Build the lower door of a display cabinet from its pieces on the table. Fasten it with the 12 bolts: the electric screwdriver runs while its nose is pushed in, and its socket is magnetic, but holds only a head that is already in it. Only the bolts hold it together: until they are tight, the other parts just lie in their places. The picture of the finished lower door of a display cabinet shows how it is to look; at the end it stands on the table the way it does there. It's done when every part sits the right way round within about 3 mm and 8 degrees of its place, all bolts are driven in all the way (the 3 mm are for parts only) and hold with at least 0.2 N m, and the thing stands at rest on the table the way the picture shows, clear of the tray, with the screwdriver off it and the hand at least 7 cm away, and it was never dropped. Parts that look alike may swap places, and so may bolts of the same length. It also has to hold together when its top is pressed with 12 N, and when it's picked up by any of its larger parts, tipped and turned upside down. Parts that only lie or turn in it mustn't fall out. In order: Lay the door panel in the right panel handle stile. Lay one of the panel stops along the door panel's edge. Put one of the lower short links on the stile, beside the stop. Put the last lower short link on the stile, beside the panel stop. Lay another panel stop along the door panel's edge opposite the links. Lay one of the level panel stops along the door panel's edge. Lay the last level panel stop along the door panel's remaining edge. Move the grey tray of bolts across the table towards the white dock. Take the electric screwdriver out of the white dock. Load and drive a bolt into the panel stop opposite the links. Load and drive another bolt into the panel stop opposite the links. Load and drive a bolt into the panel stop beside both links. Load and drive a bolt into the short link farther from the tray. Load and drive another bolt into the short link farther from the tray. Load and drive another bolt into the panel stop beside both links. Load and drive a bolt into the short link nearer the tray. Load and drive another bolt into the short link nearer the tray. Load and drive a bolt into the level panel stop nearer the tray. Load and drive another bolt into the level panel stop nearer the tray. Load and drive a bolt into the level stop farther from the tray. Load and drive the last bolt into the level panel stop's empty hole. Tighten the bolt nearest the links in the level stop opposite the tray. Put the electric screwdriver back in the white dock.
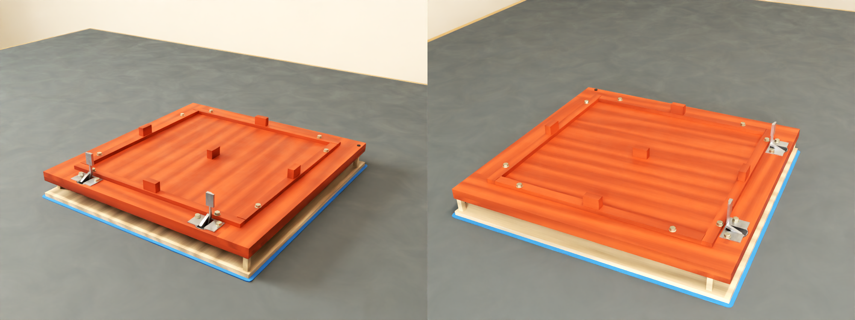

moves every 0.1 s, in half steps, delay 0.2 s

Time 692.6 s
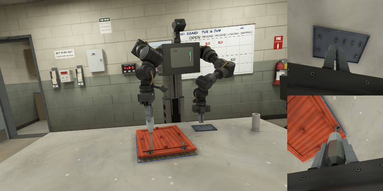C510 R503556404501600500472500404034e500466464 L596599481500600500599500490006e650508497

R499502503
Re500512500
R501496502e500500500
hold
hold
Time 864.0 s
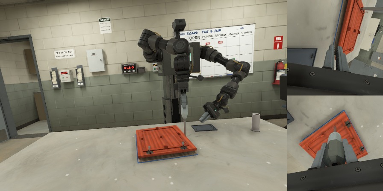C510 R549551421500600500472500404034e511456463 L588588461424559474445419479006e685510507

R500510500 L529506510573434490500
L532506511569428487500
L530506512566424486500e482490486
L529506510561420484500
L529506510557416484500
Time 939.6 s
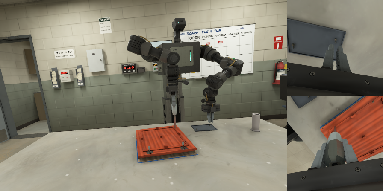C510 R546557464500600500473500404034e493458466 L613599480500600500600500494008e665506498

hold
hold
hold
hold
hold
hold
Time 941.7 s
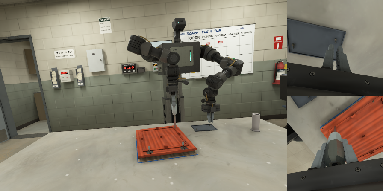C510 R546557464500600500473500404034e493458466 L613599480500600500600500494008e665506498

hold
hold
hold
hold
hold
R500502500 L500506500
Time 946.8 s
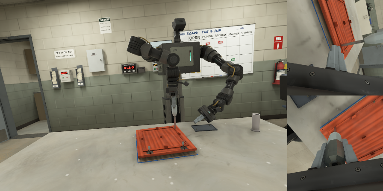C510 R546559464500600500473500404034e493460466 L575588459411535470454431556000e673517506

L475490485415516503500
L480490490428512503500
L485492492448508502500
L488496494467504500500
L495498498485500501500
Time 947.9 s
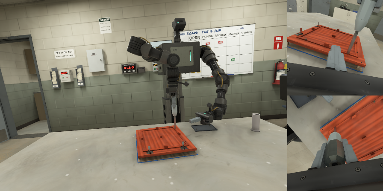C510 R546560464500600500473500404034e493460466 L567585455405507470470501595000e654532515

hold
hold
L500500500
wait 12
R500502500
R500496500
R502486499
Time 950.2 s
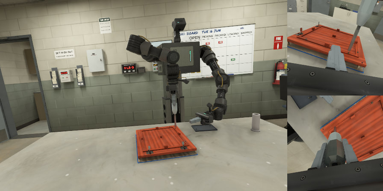C510 R546553464501600499473500404034e492455467 L568585455405507470470500595000e654532515

R504476443
R505490422e520490495
R505500409
R505504403497500499500
R507506402
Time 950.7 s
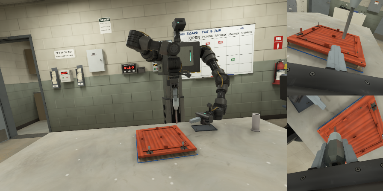C510 R547546453501600500472500404034e493451467 L568585455405507470470500595000e654532515

R507506402e551506487
R507508408 Le504502498
R507510421497500499500
R504518447
R502526471
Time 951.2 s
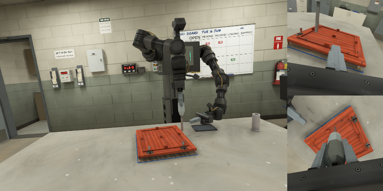C510 R548549426501600500472500404034e507454463 L567585455405507470470500595000e654532515

R501530488
R501528497
R500520500
R501512502
hold
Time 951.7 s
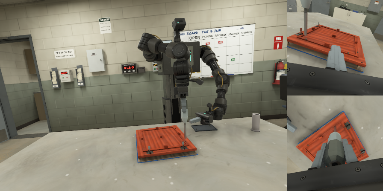C510 R549555420502600499472500404034e510459462 L568585455405507470470500595000e654532515

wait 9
R501498502
hold
hold
hold
hold
hold
hold
hold
hold
R499498503
R499500503
R499504503
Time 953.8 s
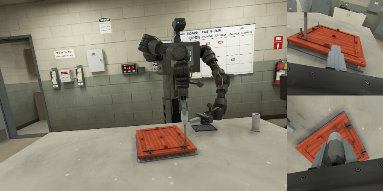C510 R549557421502600499472500404034e511460462 L568585455405507470470500595000e654532515

R501504502
R501504502
R500502500
R500502500
hold
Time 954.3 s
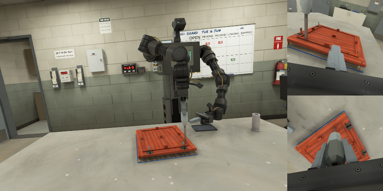C510 R549559421502600499472500404034e511461462 L568585455405507470470500595000e654532515

R498504501
R498504501
hold
R500504500501500502500
hold
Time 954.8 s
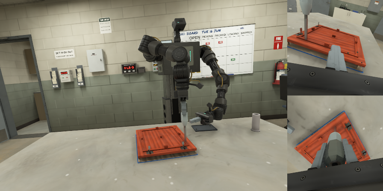C510 R549559421502600499472499404034e510462462 L568585455405507470470501595000e654532515

hold
hold
hold
hold
hold
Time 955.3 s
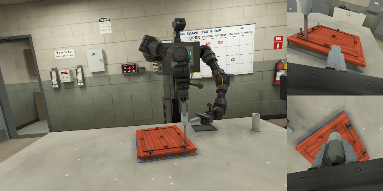C510 R549559421501600499472500404034e511462462 L568585455405507470470500595000e654532515

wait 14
R501502502
hold
R501504502
R498506501
hold
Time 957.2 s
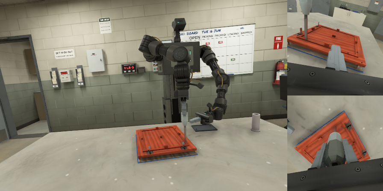C510 R549559421501600499472499404034e511462462 L568585455405507470470500595000e654532515

R498506501
hold
hold
R498508501
hold
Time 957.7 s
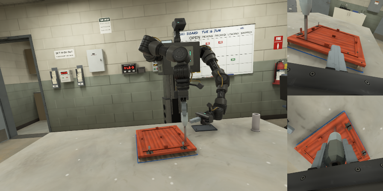C510 R549559421501600499473499404034e511462462 L568585455405507470470501595000e654532515

hold
hold
hold
R498508501
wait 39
L500500500503500501500
R498504501 L503500501509500500500
R499500503 L507502501521498499500
R499490503 L512504503539494499500
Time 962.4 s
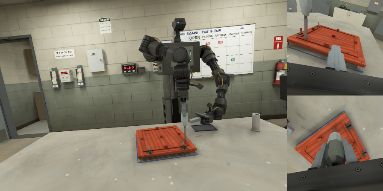C510 R549560421501600499472500404034e511462462 L568585455405507470470500595000e654532515

R499478503 L518504509557490499500
R498462501 L525506515577484499500
R501448502 L528506518590480497500
R501448502e495462504 L534506519596474497500
R499454503 L534508521596470497514e554458483
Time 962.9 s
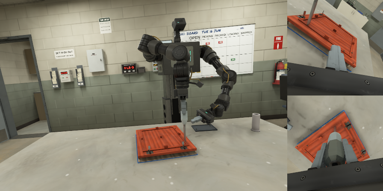C510 R549556421501600499472500404034e510460462 L571586457407520469463463585000e666525511

R500464500 L534508521596464497506
R502474499 L531506519593458496500
R501488502 L534508519590452495500
L534504519588448494500
L534506519583444494505e517480494
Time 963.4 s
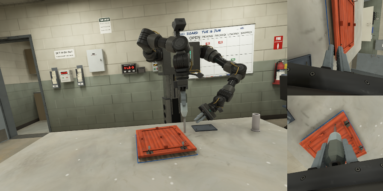C510 R549546421501600499472500404034e509452463 L580588462418551472446416506002e681514508

L534506519581438493500
L533508518577434490500
L535506519574430489500
L535506519570426489500
L536506520565422487500e489494492
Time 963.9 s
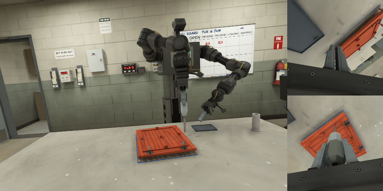C510 R549545421501600499472500404034e509452463 L589590467436574478463445425004e685511507

L535506519559418485500
L535504519557414484504
L534506521551412482500
L534504521546410480500e467498487
L534502521541408478500
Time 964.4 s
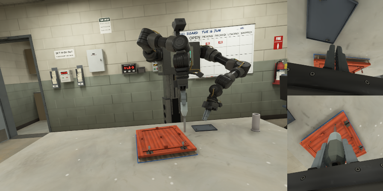C510 R549545421501600499472500404034e509452463 L598591472457589484519492402004e682511506

L534502521536406478500
L533506522529408477500e457490480
L532510520524412475500e456466468
L528514518518424478500e458460467
L522520514514440482500e465480481
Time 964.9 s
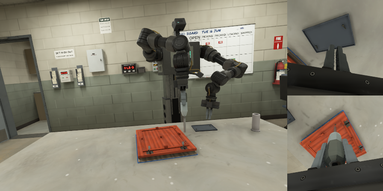C510 R549545421501600499472500404034e509452463 L608592477486599493589509456006e672508501

L516524510507458488500
L511526508506476493500
L504524505503490496500
L501516502
L500510500
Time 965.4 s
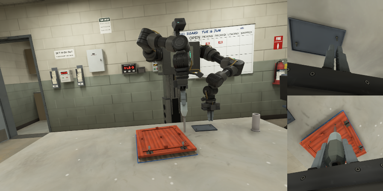C510 R549546421501600499472500404034e509452463 L613597480499600500600501495006e666507499

hold
L501500502
hold
hold
hold
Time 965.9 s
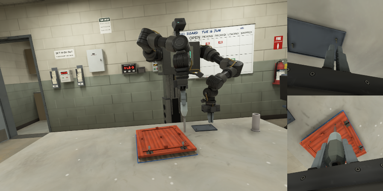C510 R549545421501600499472500404034e509452463 L613600480500600500600500496006e665508500

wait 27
L500502500
L500508500
L499518503500502500500
L502528504
L502530504500504500500
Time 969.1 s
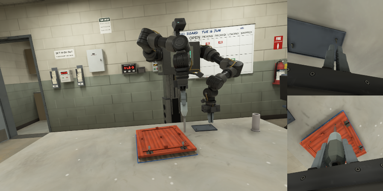C510 R549545421501600499472500404034e509452463 L613600480500600500600500496006e665509500

L501526502
L501520502
L501514502
L501510502
hold
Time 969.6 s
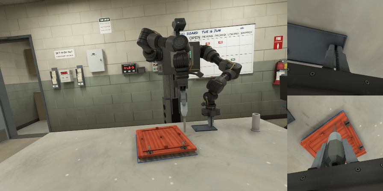C510 R549545421501600499472500404034e509452463 L613607480500600500600500494006e664512502

L501510502500500500497
hold
hold
hold
hold
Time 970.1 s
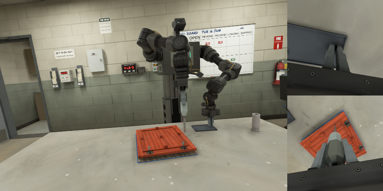C510 R549545421501600499472500404034e509452463 L613607480500600500600500494000e663512501

hold
hold
hold
hold
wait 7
L502508504498500501508
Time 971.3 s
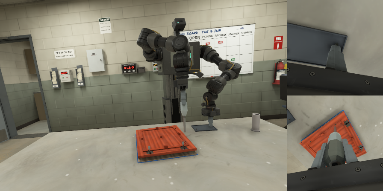C510 R549545421501600499472500404034e509452463 L613607480500600500600500494000e663512501

hold
hold
hold
hold
L501510502
L501508502
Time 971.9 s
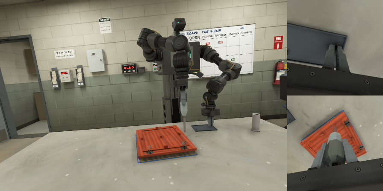C510 R549545421501600499472500404034e509452463 L613607480500600499600500494006e664512502

L501502502
L501496502
L501484502
L500474500e506480490
L500470500
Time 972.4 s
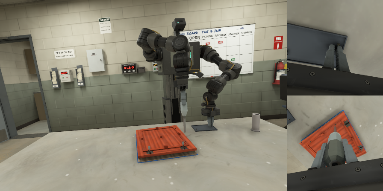C510 R549546421501600499472500404034e509452463 L613606480500600499600500494006e664512501

L501472502
L501478502
L500486500
L500494500
hold
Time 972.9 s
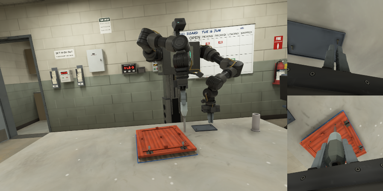C510 R549545421501600499472500404034e509452463 L613600480500600499600500494006e666508500

hold
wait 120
L501500502500500500503
L503508507500500500503
L506518513500500500497
L510528515
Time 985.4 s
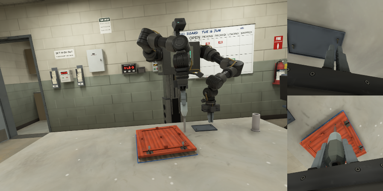C510 R549545421501600499472500404034e509452463 L613600480500600499600500494006e666508500

L509530514500500500497
L505524511
L503514505
L501506502
hold
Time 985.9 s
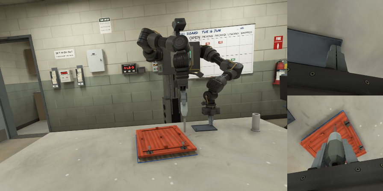C510 R549545421501600499472500404034e509452463 L615606484500600500600500494000e667512502

hold
L500504500
L494504501
L487504502
L482504504
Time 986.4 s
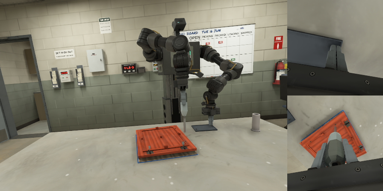C510 R549545421501600499472500404034e509452463 L614606484500600499600500494000e667512502

L482504504
L486504502
R500496500 L490502502
L496500502
L498496501501500502508
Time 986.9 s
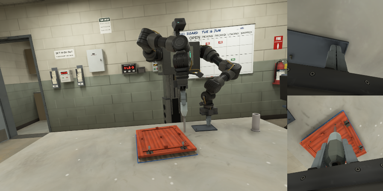C510 R549545421501600499472500404034e509452463 L611606484500600499600500494000e663513502

L503484496
L506470490500502500500
L511464486
L511468486500502500500
L507482492
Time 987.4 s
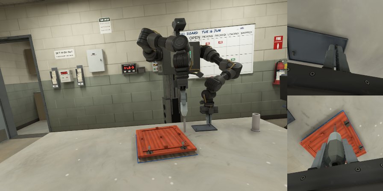C510 R549545421501600499472500404034e509452463 L612601482500600500600500493006e665510500

hold
hold
hold
hold
hold
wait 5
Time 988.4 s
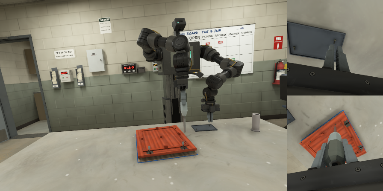C510 R549545421501600499472500404034e509452463 L612599481500600500600500493006e666509500

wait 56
L498502501
L497508499
L497518499
L497528499
L497532499
L497530499
L498522501e491506500
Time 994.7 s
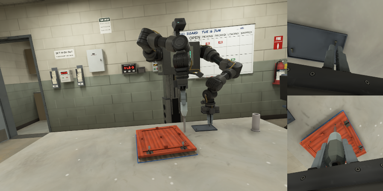C510 R549545421501600499472500404034e509452463 L612604481500600500600500493006e664510501

L500514500
L500506500
L499500498
L499500498500500500497
hold
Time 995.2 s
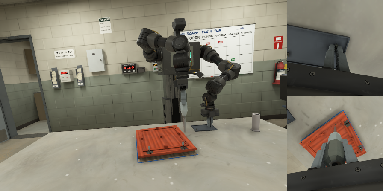C510 R549545421501600499472500404034e509452463 L611608481500600500600500493006e662512501

hold
L500500500500500500505
L500500500500500500505
hold
hold
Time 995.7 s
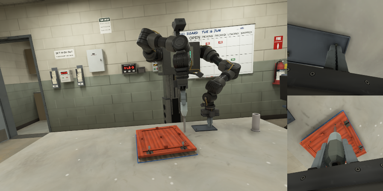C510 R549545421501600499472500404034e509452463 L611608480500600500600500493002e662512501

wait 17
L501496502
L501490502
L500480500498504501500
L497470499499508503500
L493462499496518506500
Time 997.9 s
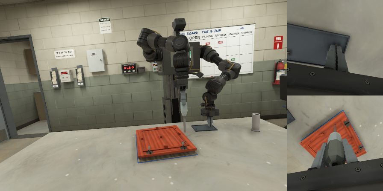C510 R549545421501600499472500404034e509452463 L611606480500600500600500492002e663511501

L487462495494534510500
L480468490490554516500
L473478486485570520500
L468486484478584524500e538480500
L465490481472592524500
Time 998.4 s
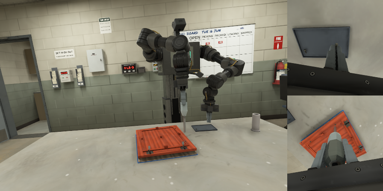C510 R549545421501600499472500404034e509452463 L607598478488599495589508456002e669506499

L463492482466594523500
L464492480462592522500
L464490480457590521500e527490505
L464490480449590520500
L464490480444586518500
